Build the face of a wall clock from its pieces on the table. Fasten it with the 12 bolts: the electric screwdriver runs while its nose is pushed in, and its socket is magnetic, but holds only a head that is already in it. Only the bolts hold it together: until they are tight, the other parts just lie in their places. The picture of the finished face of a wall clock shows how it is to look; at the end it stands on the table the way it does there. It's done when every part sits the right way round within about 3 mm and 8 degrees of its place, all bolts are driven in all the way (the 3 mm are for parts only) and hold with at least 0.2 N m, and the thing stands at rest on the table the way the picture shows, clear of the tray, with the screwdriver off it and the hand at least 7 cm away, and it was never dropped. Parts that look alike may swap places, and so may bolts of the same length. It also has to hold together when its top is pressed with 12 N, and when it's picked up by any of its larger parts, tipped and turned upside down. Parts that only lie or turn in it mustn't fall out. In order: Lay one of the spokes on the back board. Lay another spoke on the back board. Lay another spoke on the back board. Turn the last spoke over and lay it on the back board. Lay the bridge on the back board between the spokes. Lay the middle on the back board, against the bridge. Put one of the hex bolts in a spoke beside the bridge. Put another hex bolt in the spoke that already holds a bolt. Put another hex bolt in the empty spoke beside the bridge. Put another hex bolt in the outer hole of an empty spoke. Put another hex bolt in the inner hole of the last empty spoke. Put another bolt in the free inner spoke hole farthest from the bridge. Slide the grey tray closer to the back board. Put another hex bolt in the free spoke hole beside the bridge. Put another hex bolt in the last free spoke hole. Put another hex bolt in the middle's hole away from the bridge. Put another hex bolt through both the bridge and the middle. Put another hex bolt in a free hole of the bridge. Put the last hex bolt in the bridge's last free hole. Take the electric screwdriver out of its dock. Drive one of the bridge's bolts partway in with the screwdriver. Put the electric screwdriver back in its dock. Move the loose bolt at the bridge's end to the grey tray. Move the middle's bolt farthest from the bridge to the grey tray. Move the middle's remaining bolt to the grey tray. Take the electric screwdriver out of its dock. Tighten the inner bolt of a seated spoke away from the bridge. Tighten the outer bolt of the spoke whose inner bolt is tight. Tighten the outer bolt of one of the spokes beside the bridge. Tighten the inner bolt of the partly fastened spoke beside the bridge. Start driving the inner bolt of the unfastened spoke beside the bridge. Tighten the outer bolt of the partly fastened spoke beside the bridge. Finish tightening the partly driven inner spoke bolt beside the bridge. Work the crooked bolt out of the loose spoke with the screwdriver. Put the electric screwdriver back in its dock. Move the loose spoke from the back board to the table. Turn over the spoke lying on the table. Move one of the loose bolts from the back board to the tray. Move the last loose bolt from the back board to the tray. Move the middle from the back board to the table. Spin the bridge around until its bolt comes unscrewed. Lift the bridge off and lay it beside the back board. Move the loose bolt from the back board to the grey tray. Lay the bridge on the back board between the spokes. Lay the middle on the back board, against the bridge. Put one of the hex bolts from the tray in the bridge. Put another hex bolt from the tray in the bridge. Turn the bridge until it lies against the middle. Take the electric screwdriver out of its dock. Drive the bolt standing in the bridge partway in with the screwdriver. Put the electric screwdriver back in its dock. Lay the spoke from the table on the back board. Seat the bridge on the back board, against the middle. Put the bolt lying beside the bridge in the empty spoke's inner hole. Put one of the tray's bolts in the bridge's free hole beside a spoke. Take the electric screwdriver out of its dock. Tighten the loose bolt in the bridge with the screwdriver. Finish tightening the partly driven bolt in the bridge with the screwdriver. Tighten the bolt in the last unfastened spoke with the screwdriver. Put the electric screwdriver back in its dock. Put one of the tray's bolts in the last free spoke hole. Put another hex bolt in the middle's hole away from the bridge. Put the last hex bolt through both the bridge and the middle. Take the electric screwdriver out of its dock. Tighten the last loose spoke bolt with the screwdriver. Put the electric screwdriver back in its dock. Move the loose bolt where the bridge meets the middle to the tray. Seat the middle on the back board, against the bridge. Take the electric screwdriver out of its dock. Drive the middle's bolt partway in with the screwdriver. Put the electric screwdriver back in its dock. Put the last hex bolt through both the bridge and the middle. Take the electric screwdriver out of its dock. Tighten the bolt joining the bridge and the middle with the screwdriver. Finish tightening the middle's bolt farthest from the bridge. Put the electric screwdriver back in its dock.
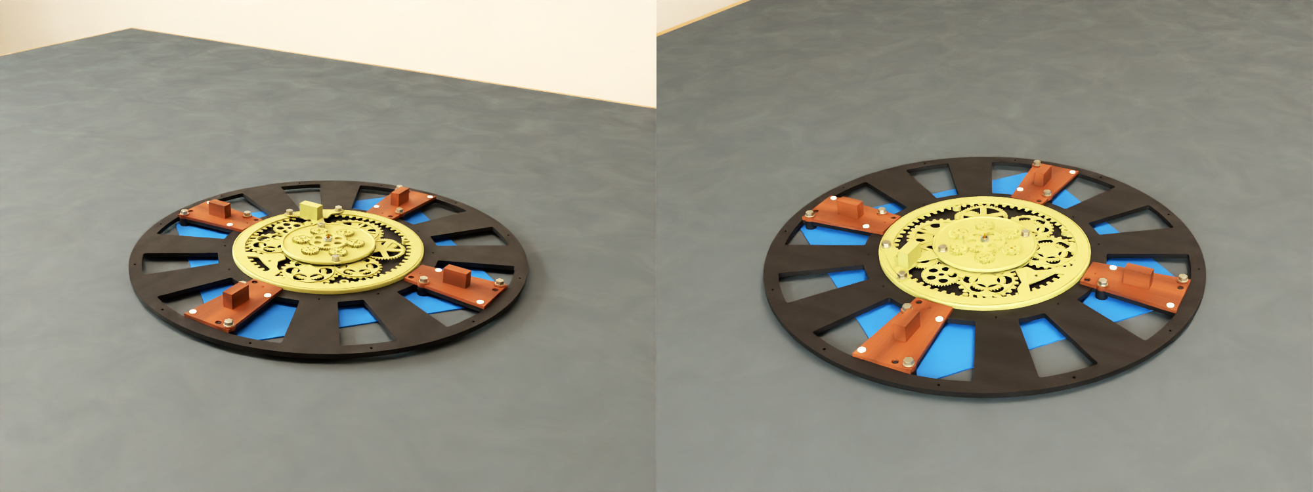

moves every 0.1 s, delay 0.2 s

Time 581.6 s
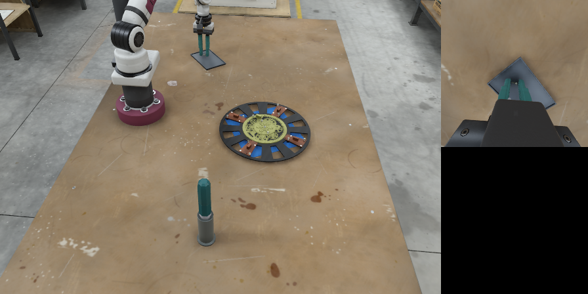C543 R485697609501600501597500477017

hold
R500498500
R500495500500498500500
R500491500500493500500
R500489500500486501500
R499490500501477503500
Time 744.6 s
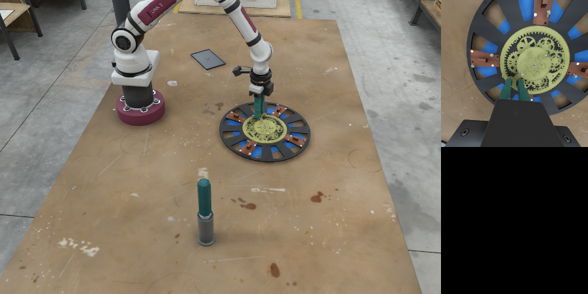C543 R536692495506600504448507415014

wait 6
R500501500500500500497
hold
hold
R500499500500500500497
hold
R500500500501500500497
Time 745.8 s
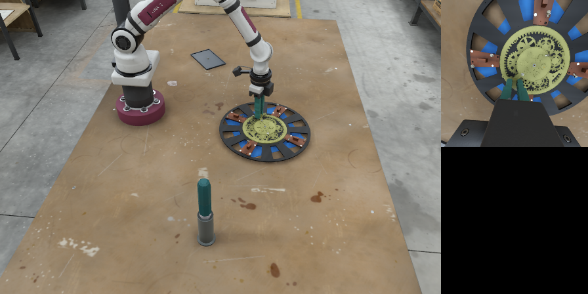C543 R536692495506600504448507415008

hold
hold
hold
hold
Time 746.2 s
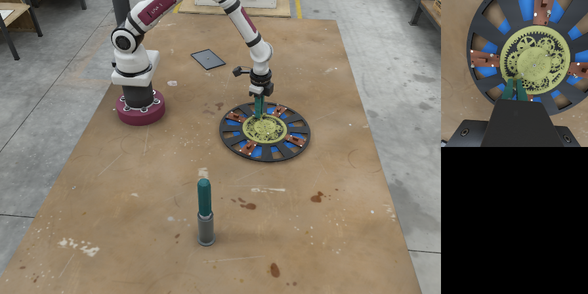C543 R536692495506600505448507415007

hold
hold
hold
hold
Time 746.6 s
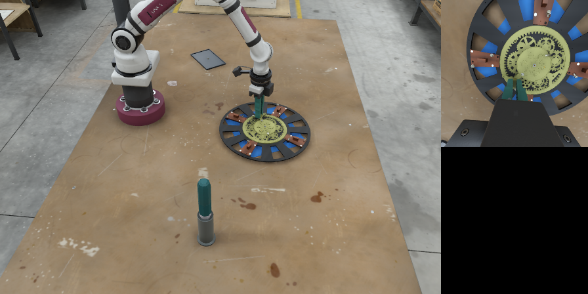C543 R536692495506600505448507415007

hold
hold
hold
hold
